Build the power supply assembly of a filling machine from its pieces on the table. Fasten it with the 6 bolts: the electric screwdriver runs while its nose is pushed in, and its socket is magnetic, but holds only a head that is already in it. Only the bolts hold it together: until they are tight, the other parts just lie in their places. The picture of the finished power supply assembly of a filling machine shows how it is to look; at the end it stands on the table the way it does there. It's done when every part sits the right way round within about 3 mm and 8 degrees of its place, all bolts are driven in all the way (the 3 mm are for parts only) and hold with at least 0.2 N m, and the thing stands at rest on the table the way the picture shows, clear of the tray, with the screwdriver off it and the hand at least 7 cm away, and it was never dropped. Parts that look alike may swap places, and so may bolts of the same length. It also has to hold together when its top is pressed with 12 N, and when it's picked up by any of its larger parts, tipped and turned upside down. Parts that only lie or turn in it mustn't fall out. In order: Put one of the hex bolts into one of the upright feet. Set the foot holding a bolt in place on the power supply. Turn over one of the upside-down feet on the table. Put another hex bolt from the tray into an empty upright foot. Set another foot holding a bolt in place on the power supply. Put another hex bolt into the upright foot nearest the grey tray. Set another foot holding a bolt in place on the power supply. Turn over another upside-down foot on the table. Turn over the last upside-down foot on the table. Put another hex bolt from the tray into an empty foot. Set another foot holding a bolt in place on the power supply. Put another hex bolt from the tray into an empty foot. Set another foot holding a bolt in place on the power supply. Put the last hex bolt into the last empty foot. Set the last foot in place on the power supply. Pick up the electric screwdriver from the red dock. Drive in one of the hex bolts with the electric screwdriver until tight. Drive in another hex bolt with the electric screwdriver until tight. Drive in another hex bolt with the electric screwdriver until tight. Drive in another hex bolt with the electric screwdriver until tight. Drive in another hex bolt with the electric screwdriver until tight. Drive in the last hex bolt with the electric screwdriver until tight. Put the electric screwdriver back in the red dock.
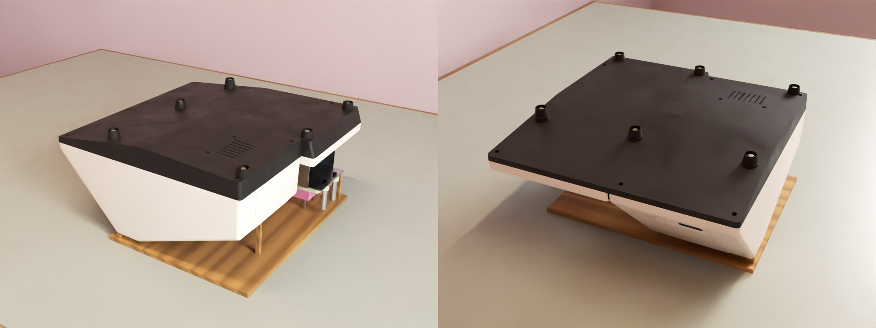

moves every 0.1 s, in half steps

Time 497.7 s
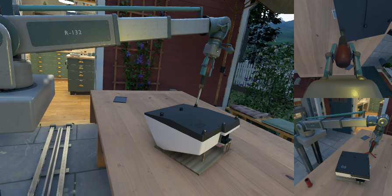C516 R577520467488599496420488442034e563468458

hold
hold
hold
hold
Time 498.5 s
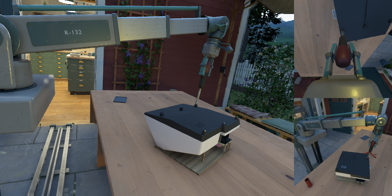C516 R575520466491600497419491442034e560468457

R474502494505500484500
R476504493504500486500
R481504496503500490500
R488504497501500494500
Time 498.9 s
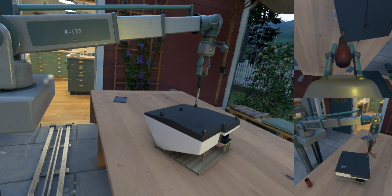C516 R572520466499600499419499442034e552468454

hold
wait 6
R500506500
R500508500
hold
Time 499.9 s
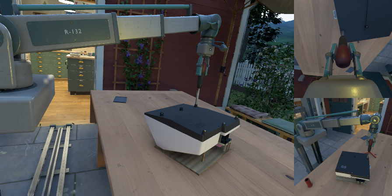C516 R571520466500600499419500442034e550468454

R500508500
R500508500
hold
R500508500
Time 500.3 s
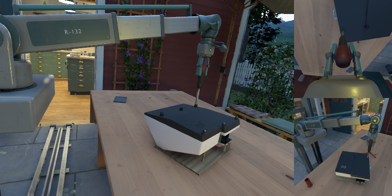C516 R571520465500600499419500442034e550468454

R500508500
hold
R500508500
R500510500
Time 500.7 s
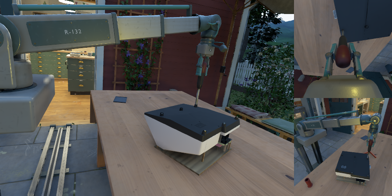C516 R571521465500600499419500442034e550468454

hold
R500508500
hold
R500508500
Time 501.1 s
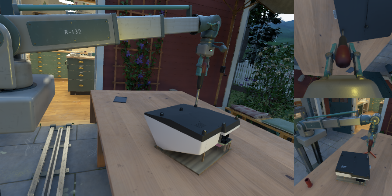C516 R571521465500600499419500442034e550469454

hold
R500510500
hold
hold
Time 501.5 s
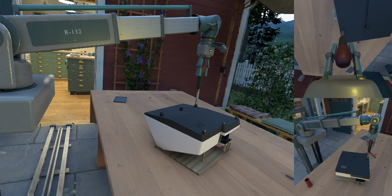C516 R571521465500600499419500442034e550469454

hold
hold
hold
hold
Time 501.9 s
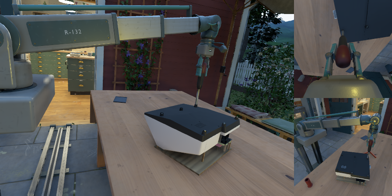C516 R571521465500600499419500442034e550469454

R500510500
hold
hold
hold
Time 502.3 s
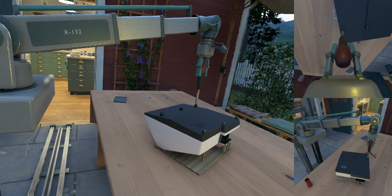C516 R571521465500600499419500442034e550469454

hold
hold
hold
R500510500
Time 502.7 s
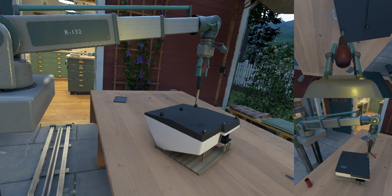C516 R571521465500600499419500442034e550469454

hold
hold
hold
hold
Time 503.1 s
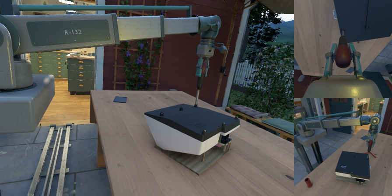C516 R571522465500600499419500442034e550469454

hold
hold
R500510500
hold
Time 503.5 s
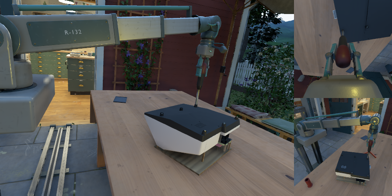C516 R571522465500600499419500442034e550469454

hold
hold
hold
hold
hold
R500510500
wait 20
R500506500
